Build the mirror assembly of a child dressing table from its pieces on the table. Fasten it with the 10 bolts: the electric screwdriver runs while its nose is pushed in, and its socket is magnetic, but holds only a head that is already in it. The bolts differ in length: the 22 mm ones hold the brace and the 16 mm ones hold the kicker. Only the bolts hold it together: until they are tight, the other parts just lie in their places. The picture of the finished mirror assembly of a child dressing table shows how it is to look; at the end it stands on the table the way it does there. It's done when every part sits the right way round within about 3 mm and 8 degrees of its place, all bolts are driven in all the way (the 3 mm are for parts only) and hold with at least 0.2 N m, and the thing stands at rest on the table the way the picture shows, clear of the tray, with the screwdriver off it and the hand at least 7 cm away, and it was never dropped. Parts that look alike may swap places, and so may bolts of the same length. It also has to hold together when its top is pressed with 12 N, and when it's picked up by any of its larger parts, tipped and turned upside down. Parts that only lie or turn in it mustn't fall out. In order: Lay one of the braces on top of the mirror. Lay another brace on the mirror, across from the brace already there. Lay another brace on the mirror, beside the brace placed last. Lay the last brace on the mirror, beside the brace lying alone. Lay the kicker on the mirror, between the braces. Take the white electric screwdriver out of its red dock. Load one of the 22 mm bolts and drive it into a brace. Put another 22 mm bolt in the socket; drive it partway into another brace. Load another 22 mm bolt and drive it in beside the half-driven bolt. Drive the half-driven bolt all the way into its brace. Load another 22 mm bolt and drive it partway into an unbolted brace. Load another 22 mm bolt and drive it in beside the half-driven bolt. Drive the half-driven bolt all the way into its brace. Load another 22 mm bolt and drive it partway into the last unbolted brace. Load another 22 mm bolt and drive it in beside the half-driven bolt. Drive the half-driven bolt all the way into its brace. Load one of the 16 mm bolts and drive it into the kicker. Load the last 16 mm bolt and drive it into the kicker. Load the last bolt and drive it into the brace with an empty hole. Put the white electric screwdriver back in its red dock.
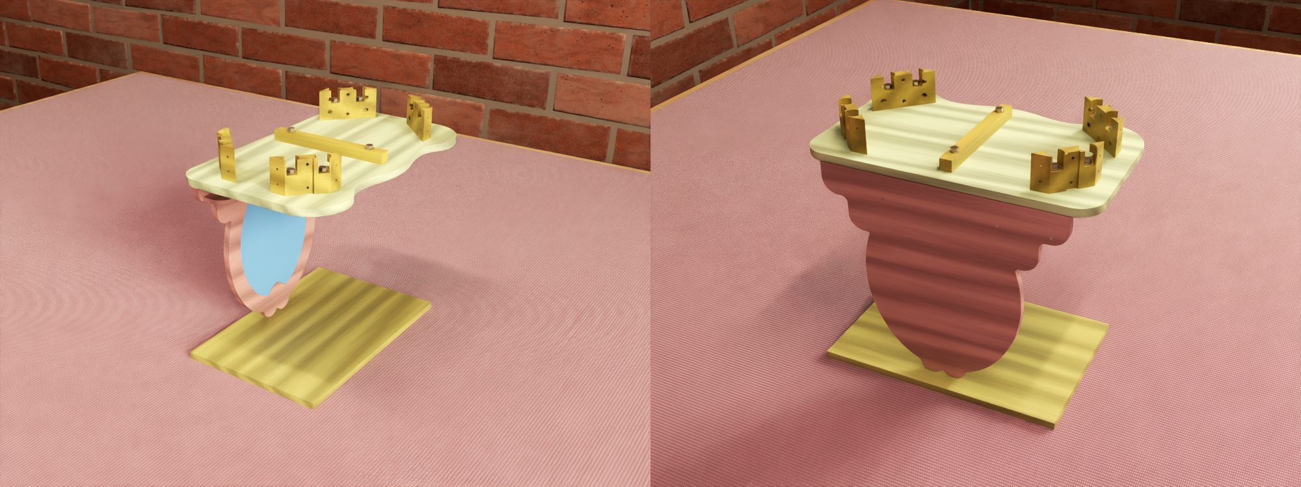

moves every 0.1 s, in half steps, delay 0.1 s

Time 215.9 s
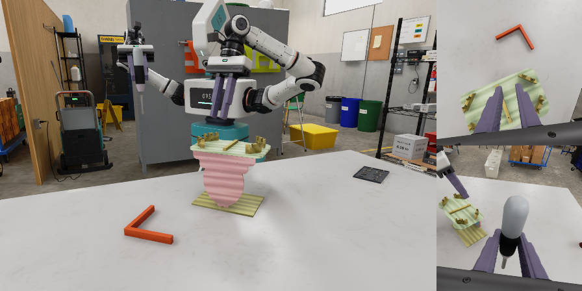C516 R434508491531555422407502464032e383494612 L502535451481594473418500558025e575508489

R506498499 L508500500500498498500 B500500582
L504498501 B500500582
R500500500 B500500582
L500500500 B500500580
R496498503 L496500499 B500500578
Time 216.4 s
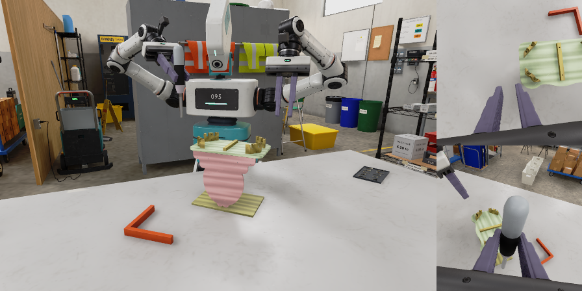C516 R473508474554555437423502436032e386494572 L551535458491594468404501528025e607508517

R491496504 L491500498500502500500 B500500575
R488498502500502498500 L489500498 B500500572
R488498502 L487500495500502500500 B500500568
R486498503500504500500 L484500493500502500500 B500500564
R484498501 L484500491500504500500 B500500559
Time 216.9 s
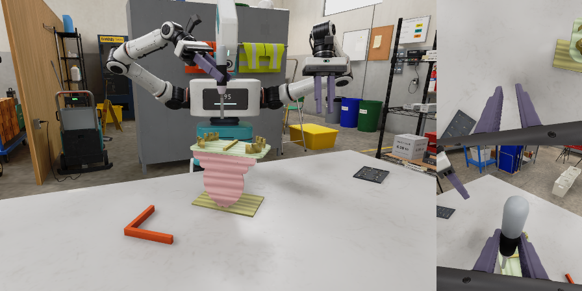C516 R506508471570555453443503418032e397494541 L586535475500594466400501502025e625508548

R482498500500504500500 L484498489500504500500 B500500554
R479498498500504500500 L481498485500504500500 B500500548
R477498498500504500500 L478500484500506500500 B500500542
R475498499500506500500e483498516 L476500484500506500500 B500500535
R473498497500506498500 L478500482500506500500 B500500529
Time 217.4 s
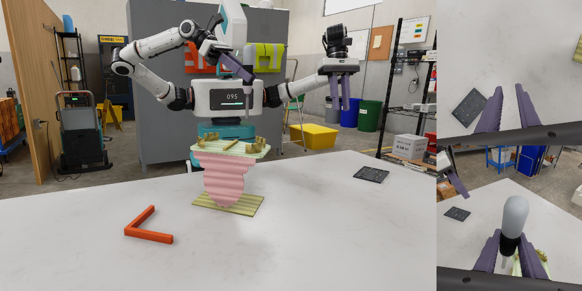C516 R525509472575555464455503411032e408495522 L603535488504594467401500488025e631506569

R473496497500506498500 L478498482500506500500 B500500522
R473498495500506500500 L476500480500506500500 B500500515
R473498495500506500500 L475500478500506498500 B500500508
R473498495500506500500 L475500478500506498500
R475498497500506500500 L478498482500504500500
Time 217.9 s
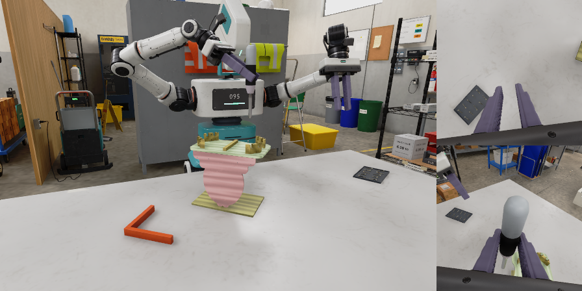C516 R526508472576555464456503410032e409496518 L604535489505594467401501488025e629505573

R484498499 L485498487500504500500
R492498500 L493500493
hold
L500500500
hold
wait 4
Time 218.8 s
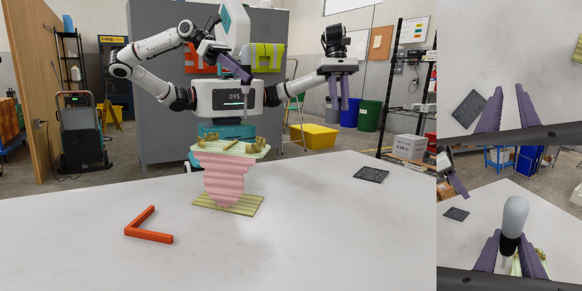C516 R523508472575555463454503411032e406497520 L601535486504594467400501490025e627504570

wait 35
L500500500500500500486
R502496502 L504504501500498500500
R510494500 L509510506502494502500
R526486499 L526526517507486503500
R544478495 L540544529509480504500
R562468496 L555562538512472508500
R570464494 L562570543514466507500
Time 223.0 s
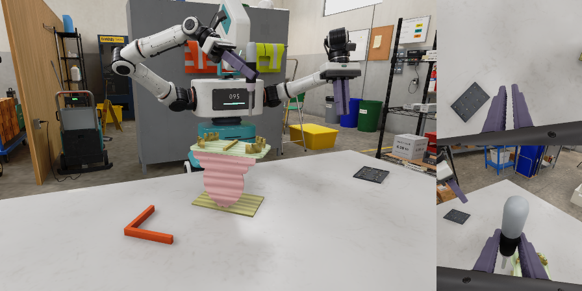C516 R528506471575555463454503411032e412494518 L606541489505596471402500481011e630507572

R564468493 L564570544514466507500
R548474495 L564568546514466507500
R526482497498502498500 L566568546516466507500
R510492500 L564570544516466507500
L562570545516466507500
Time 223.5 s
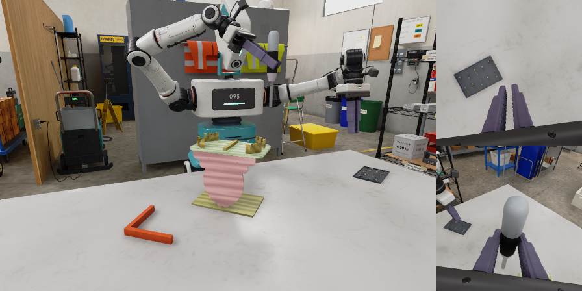C516 R543499470575555462453503412032e426487515 L624560501505599486413497450011e637516581

L560570545514466507500
L553570540512470508500e511520524
L543566532509478506500
L526556517507486503500
L512546508
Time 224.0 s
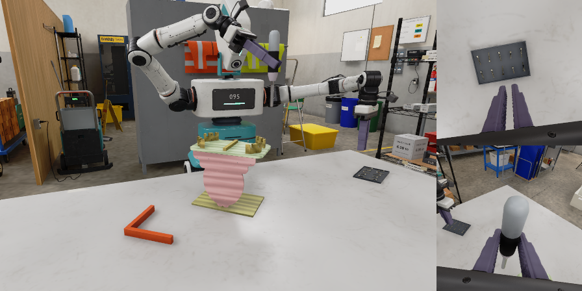C516 R543499470575555462453503412032e426487515 L639579512499600499431499427011e640523588

L503528504
L500512500
hold
L500500500500498500500
hold
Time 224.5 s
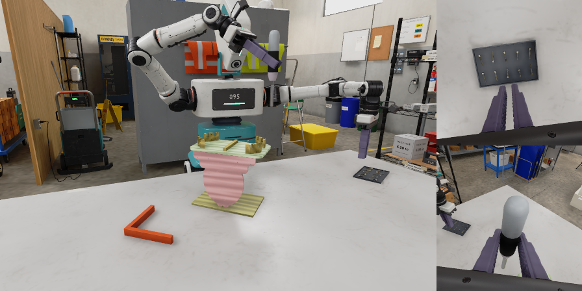C516 R543498470575555462453503412032e426487515 L640587513499600500433500425011e641526588

L500498500500500500500
hold
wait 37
L501500504
L505502507
L513508514500502500500
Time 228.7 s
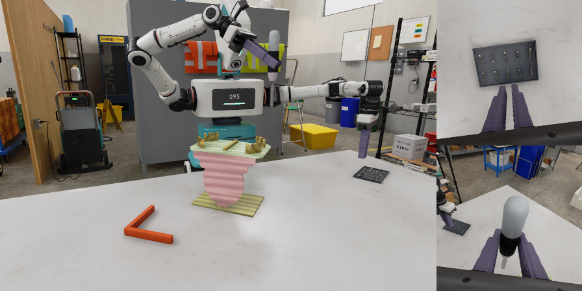C516 R543499470575555462453503412032e426487515 L640586513499600500434500425011e641526589

L520516520
L523526522
L518532519500502500500
L511532512
L503528505
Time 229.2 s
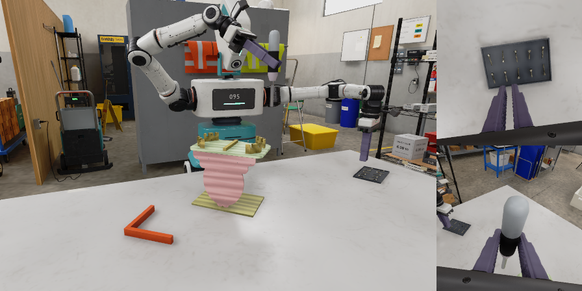C516 R543499470575555462453503412032e426487515 L645592518499600500433500426011e642528593

L500516500
L500506500
hold
hold
L500500500
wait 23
L502504498
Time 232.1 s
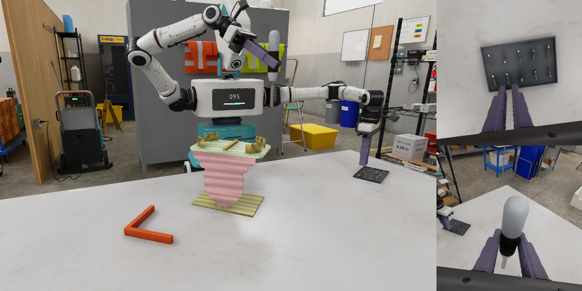C516 R543499470575555462453503412032e426487515 L646596519499600501433500426011e642529594

L507510495
L511516492
L512520487
L508518490
L504514497
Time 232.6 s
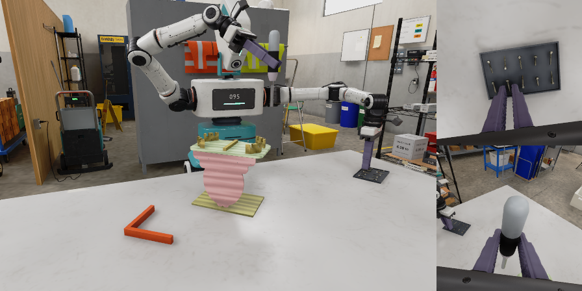C516 R543499470575555462453503412032e426487515 L648600516499600501433500426011e642530592

L502508500
L502506500
hold
hold
L500500500500500500489
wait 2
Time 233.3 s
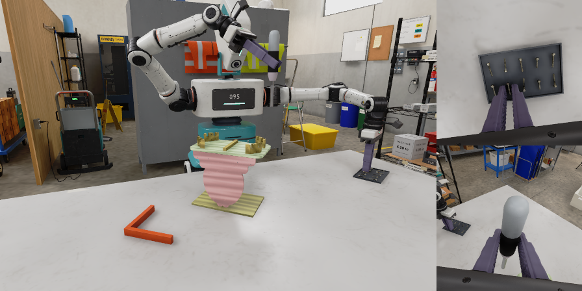C516 R543499470575555462453503412032e426487515 L648602516499600501433500426011e642531591

hold
hold
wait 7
L498498502
L498494502
L500480500
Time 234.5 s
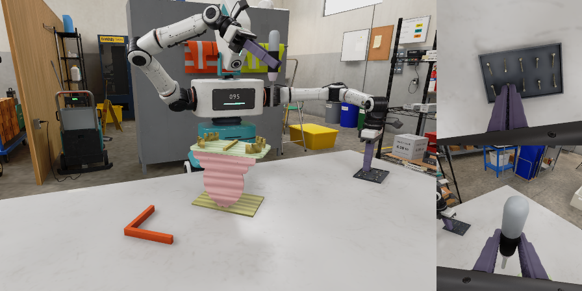C516 R543499470575555462453503412032e426487515 L648601516499600501433500426002e642531591

L495468497496502499500
L479460488488510500500
L461456477480518502500
L440456465470526502500
L424458458462532502500
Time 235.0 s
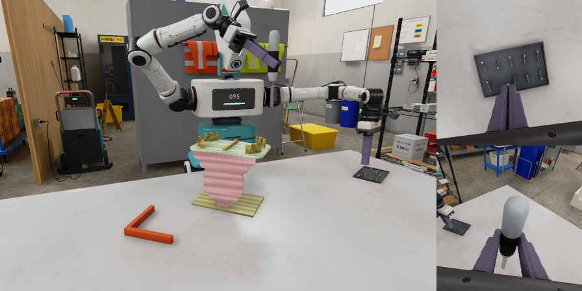C516 R543499470575555462453503412032e426487515 L644593514499600492427494432002e643529595

L414460458456536503500
L410460459454538505500e504504548
L408460457454540505500
L405458456454540503500
L404458456454538503500
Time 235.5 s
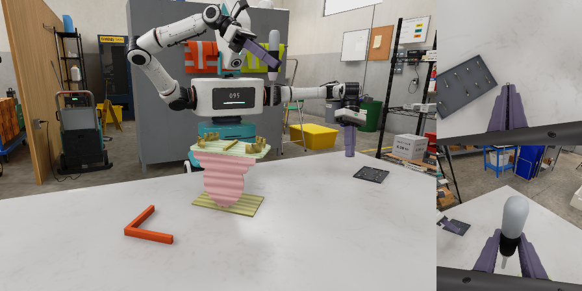C516 R543498470575554462453502412032e426486515 L621581503489589455410472467002e643531606

L404456458454538505500
L406456460454540505500
L407458462454540503500
L405458462452540504500
L403456464452540504500
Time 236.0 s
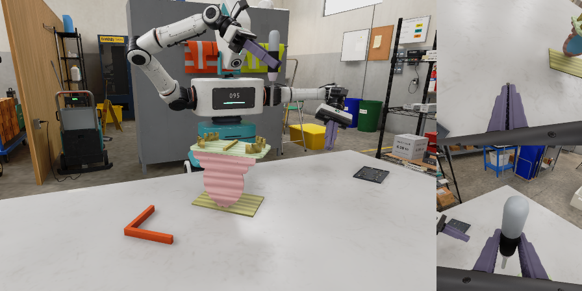C516 R543499470575555462453503412032e426486515 L595570492465563430407466516002e643533609

R502500502 L404456466454538503500e499508465
R507504503e507500503 L405454466454538503500
R518512507 L408454467454538503500e495534442
R530516508 L408456469456538503500
R537510511 L413454471458536502500
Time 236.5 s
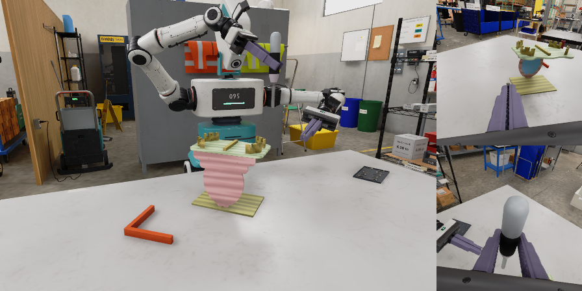C516 R545500471575555462453503412032e427486515 L569558483437530428422481560002e643539598

R535506511 L419458473462530504500
R524502507 L439466480472520504500
R511498504500498500500 L461476487484512501500
R502496502 L480486494
L493496497
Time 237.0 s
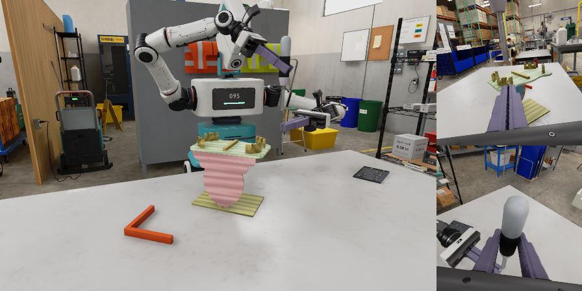C516 R553502473575555462453502412032e433484515 L551548476420509440440501580002e638552582

L498498500
hold
hold
L500500500
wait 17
R500502500
R500516500
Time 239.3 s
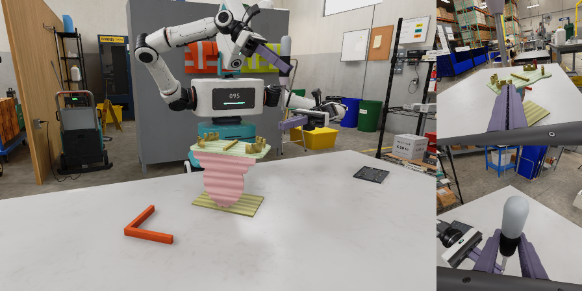C516 R553502473575555462454503411032e433484515 L550548476420509440440501580002e638552581

R498532500
R498536502
R498530502
R500518502
R500510502
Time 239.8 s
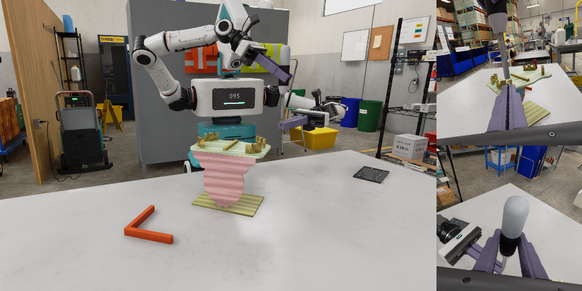C516 R553509473575555462453503412032e431486514 L550548476420509440440501580002e638552581

R500506500
R500504498
hold
hold
R500500502
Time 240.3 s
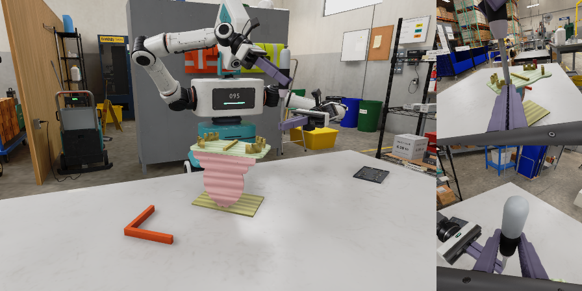C516 R553511473575555462454503412032e431487513 L550548476420509440440501580002e638551581

R498502502
hold
R496502501
R498500498 L500496500
R499502496
R500504498
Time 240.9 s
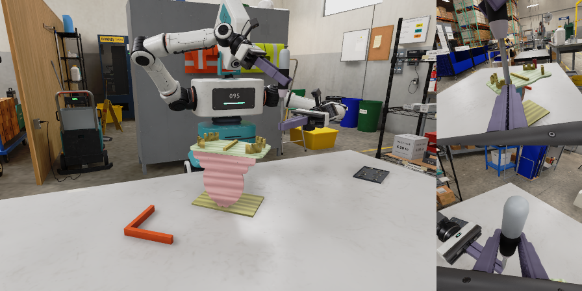C516 R553511473575554462454503411032e431487513 L549548476420509440440501580002e638551581

R500506502 L500496500498500500500
R500510502
R500514502
R500514500
hold
